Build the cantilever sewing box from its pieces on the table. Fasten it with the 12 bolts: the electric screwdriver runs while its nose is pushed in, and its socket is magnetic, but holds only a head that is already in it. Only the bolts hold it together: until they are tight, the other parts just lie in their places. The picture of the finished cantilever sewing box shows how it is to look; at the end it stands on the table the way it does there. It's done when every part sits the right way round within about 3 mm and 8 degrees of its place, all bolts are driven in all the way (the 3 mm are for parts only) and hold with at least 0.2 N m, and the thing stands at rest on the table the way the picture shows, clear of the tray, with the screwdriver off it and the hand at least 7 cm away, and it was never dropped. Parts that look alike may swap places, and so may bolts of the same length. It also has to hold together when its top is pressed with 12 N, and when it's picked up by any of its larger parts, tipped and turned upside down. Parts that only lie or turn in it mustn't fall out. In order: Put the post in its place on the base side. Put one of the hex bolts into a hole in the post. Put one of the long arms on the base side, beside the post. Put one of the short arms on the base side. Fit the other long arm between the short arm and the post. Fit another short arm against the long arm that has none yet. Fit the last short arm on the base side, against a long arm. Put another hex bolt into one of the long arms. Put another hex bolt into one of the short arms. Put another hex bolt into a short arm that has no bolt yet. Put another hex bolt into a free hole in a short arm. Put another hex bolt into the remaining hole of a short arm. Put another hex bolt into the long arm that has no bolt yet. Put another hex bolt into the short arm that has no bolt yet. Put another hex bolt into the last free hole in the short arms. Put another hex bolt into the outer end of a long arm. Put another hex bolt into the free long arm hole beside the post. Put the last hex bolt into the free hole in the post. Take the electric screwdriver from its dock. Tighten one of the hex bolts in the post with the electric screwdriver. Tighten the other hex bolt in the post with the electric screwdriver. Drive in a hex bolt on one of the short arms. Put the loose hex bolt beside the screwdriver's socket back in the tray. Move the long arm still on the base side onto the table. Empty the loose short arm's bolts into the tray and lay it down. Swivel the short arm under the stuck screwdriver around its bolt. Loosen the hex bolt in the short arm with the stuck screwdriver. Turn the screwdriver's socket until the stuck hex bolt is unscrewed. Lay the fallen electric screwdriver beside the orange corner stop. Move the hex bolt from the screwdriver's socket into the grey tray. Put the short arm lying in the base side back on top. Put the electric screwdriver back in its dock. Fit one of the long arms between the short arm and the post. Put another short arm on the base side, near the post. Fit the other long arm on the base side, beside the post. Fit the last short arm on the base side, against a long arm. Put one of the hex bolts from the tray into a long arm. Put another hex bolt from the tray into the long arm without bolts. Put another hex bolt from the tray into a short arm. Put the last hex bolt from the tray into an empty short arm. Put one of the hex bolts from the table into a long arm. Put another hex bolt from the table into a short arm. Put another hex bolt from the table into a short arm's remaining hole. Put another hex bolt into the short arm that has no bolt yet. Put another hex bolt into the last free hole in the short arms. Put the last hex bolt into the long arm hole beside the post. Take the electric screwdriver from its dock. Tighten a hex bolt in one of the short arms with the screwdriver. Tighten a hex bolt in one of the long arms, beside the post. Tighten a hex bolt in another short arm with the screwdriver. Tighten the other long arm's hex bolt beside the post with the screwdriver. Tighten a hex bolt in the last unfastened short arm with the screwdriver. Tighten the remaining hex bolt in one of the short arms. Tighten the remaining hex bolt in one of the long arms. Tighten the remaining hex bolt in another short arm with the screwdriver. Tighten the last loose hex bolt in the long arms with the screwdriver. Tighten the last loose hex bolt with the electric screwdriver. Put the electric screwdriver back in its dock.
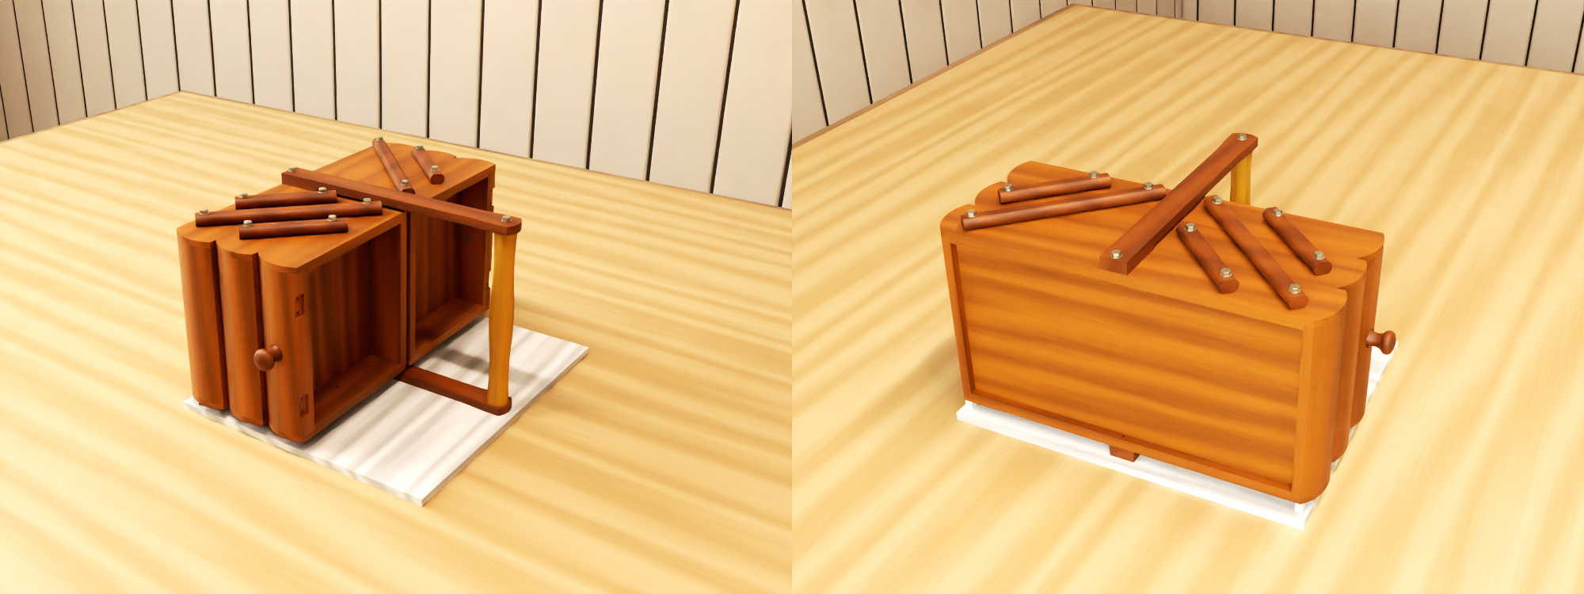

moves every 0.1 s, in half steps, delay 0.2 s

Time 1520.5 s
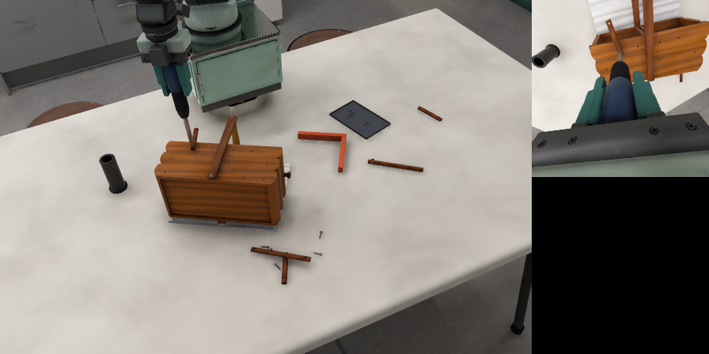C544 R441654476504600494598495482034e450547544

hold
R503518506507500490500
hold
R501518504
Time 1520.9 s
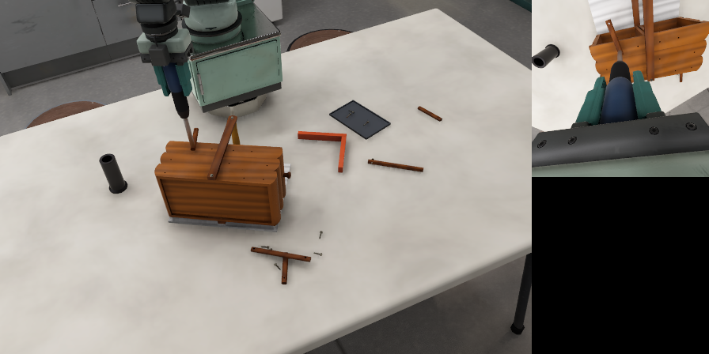C544 R441654476504600494598495482034e450547544

hold
hold
hold
hold
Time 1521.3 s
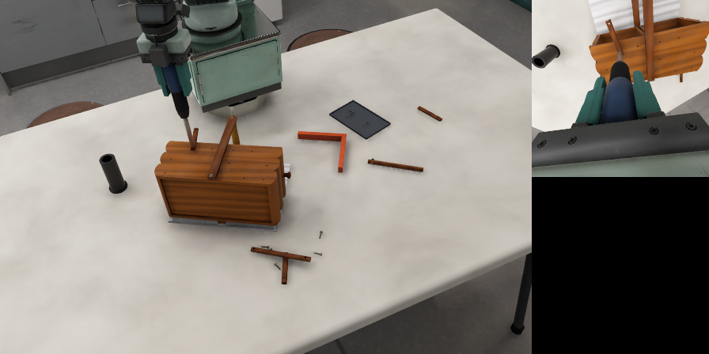C544 R441654475505600494598495482034e450547543

hold
hold
hold
hold
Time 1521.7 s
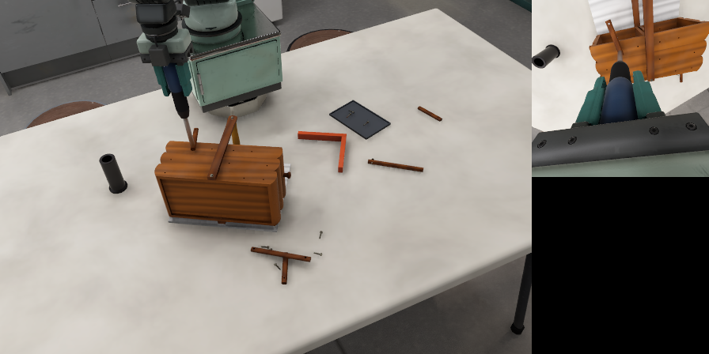C544 R441654475505600495598495482034e450547543

hold
hold
hold
hold
hold
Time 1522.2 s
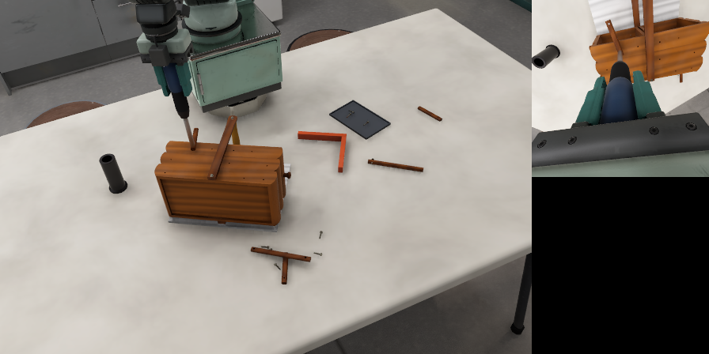C544 R441654475505600495598495482034e450547543

hold
hold
hold
R501518504
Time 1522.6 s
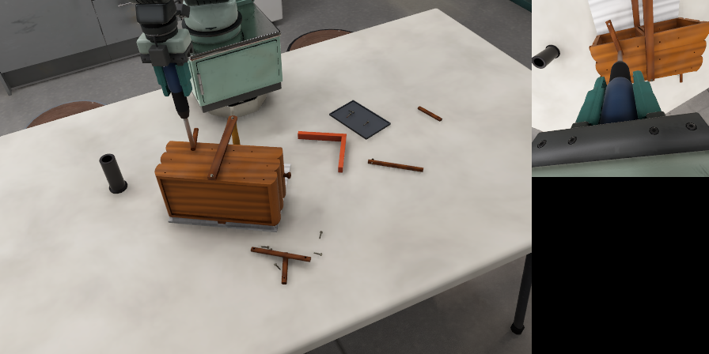C544 R441654476505600495598495482034e450547544

hold
R503518503
R501518501
hold
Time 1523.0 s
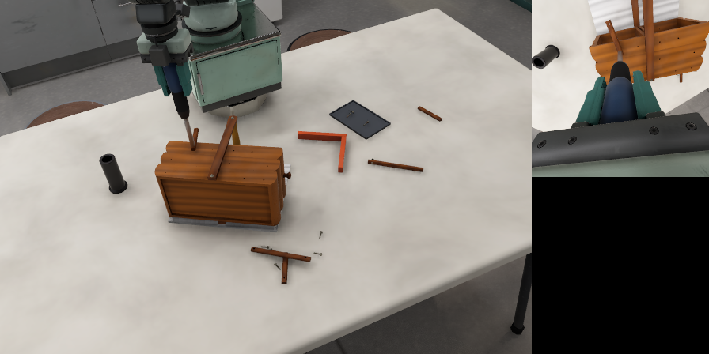C544 R441654476505600494598494482034e450547543

hold
hold
hold
hold
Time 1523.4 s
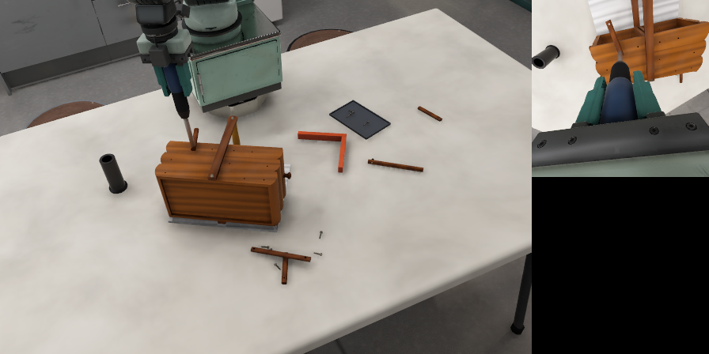C544 R441654475505600495598494482034e450547543

hold
R501518504506500489500
hold
hold
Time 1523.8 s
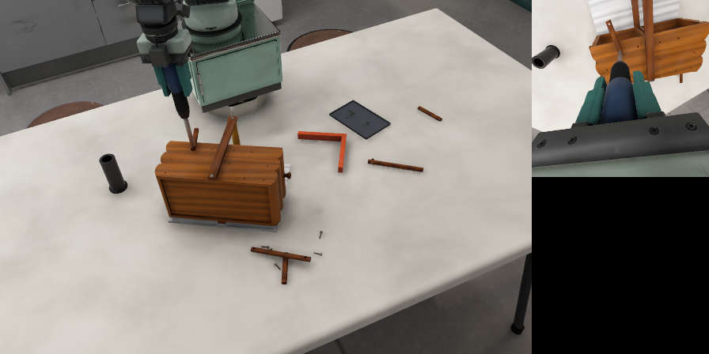C544 R441654475505600495598494482034e450547543

hold
hold
hold
hold
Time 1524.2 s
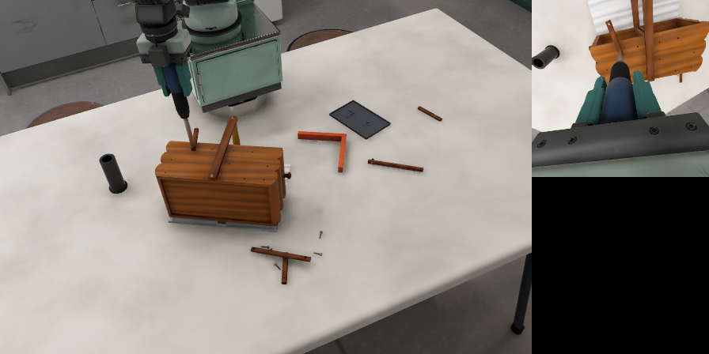C544 R441654475505600495598494482034e450547543

R501518501507498490500
hold
hold
hold
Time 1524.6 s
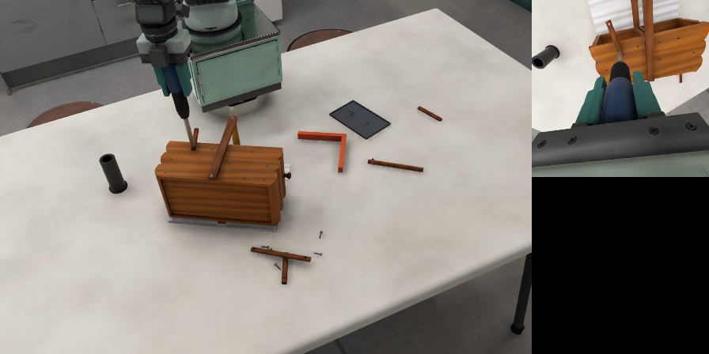C544 R441654475505600495598494483034e450547543

hold
hold
hold
hold
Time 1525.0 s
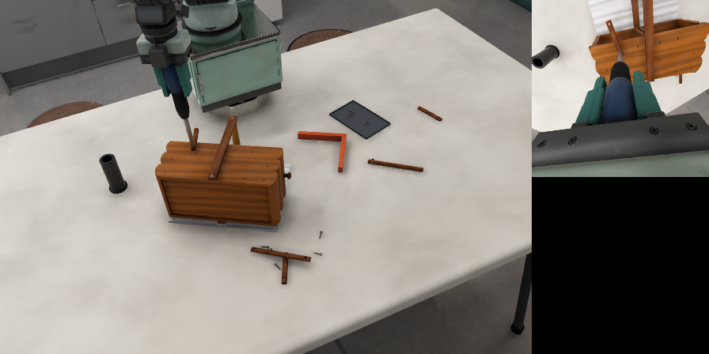C544 R441654475505600495598494483034e450547543

hold
hold
R500518503507500490500
hold
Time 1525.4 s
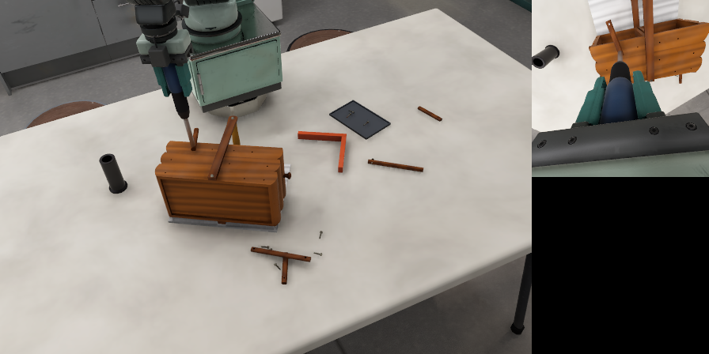C544 R441654475505600495598494483034e450547543

hold
hold
hold
hold
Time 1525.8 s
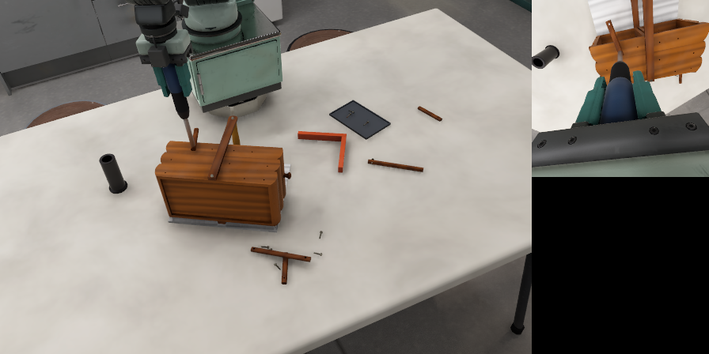C544 R441654475505600496598494483034e450547543

hold
hold
hold
R500518503507500490500
